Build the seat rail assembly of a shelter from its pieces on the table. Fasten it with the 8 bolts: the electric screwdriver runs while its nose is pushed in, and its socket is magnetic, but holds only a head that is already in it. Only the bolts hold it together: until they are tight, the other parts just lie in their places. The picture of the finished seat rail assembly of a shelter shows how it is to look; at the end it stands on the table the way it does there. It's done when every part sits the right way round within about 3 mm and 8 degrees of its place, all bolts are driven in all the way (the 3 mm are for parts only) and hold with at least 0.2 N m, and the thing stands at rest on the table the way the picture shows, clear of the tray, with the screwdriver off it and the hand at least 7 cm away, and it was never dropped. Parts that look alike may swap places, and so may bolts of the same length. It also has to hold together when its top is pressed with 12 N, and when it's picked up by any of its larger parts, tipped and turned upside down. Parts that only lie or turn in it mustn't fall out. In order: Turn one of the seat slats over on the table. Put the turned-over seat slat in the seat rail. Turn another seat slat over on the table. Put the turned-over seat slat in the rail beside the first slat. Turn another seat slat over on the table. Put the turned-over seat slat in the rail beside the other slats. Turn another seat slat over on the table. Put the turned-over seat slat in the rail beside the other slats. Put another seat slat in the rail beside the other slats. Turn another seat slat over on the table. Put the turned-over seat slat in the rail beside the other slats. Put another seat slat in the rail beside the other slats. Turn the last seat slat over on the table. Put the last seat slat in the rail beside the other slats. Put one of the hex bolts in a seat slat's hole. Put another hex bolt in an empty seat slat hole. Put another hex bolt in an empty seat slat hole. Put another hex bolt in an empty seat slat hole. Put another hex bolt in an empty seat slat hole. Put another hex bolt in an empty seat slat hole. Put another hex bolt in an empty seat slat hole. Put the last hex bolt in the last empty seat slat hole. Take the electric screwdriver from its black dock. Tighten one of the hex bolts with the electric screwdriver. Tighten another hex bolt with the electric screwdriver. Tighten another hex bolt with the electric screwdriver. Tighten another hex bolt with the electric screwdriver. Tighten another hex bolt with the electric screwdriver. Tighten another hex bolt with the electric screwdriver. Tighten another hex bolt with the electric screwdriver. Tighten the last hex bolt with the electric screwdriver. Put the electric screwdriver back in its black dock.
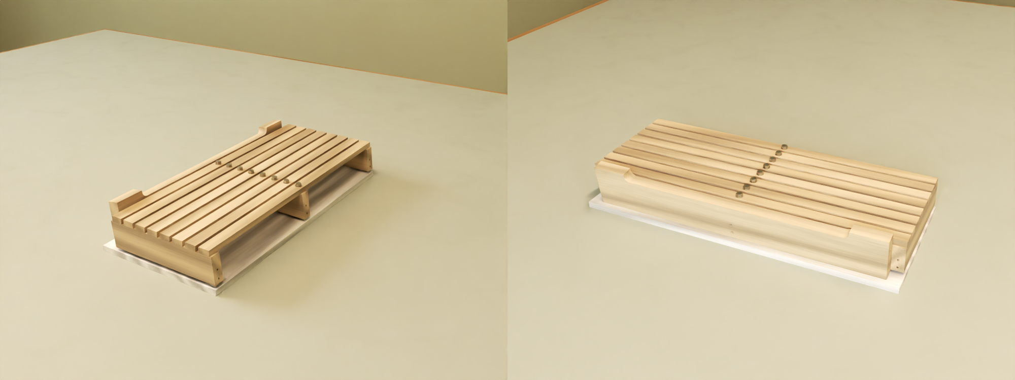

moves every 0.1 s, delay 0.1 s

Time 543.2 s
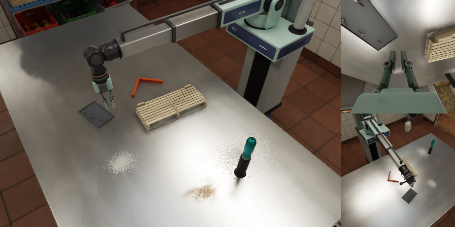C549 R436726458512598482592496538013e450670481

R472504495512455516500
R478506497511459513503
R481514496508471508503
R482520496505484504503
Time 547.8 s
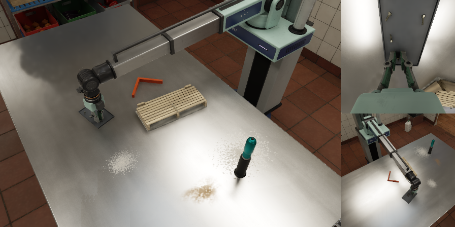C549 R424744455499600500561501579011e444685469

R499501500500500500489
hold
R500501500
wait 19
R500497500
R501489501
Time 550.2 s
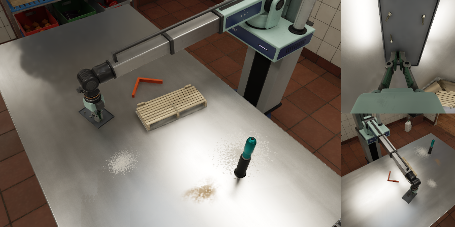C549 R424744455499600500561501579006e444685469

R506477502
R515465504499501499500
R521464505497509497500
R522473504494522493500
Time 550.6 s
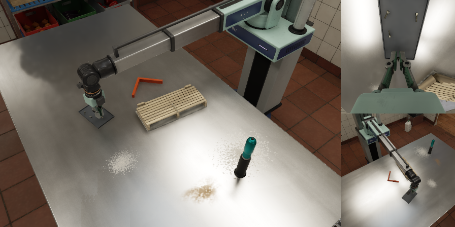C549 R426736456499600499562501579006e446679470

R521486504491534490500
R521493504489541486500
R526495505489544484500
R532496506490544482500
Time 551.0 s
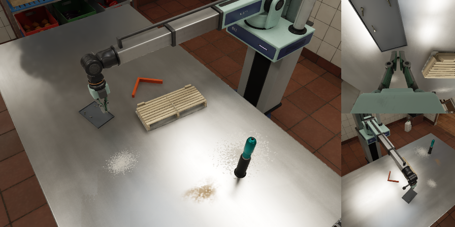C549 R434731458509599487587499550006e449673477

R536497507492543480500
R538497509493542478500
R538497510494542476500
R539497510495541474500
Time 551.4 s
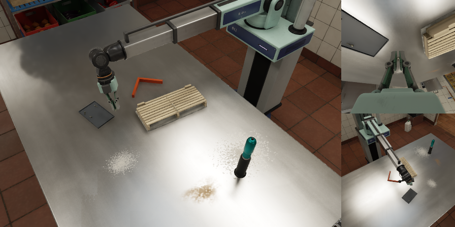C549 R447729460522592468597476496006e456676491

R538496510497540473500
R538495509498538471500
R538494508498537469500
R537494508499536468500
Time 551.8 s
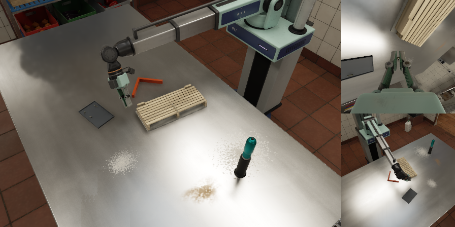C549 R459728463531583454577450461006e462678500

R536495508500535466500
R535495508501533465500
R535495508502531463500
R535494509502529462500
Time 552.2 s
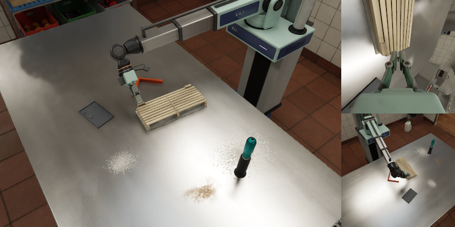C549 R472726466540567438524427436006e472685513

R535495509503528461500
R536496510504526460500
R536496510504524458500
R536496510505522457500
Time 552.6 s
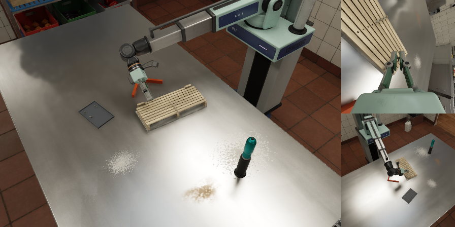C549 R484725470545550426469431434006e481692522

R535495509505521456500
R535494509505519456500
R531494508505517455500
R524497506505514455500
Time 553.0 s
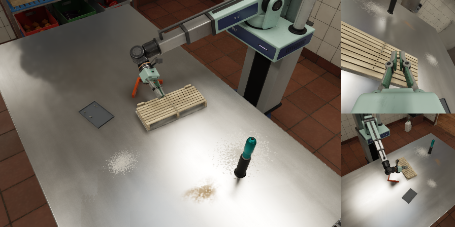C549 R496723473547530417426463444006e492700530

R518502505505511461500
R518510504503506474500
R517516504502503487500
R513519503
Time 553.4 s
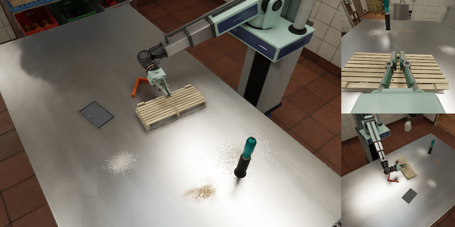C549 R503726475547516413413494451006e498708533

R506516502
R502510501
hold
hold
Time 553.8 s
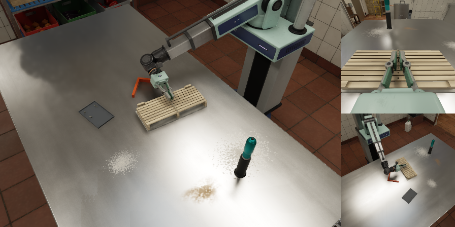C549 R505730475547516413413495452006e499712533

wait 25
R500501500
R500503500500500499500
R500505499
R500505499500500498500
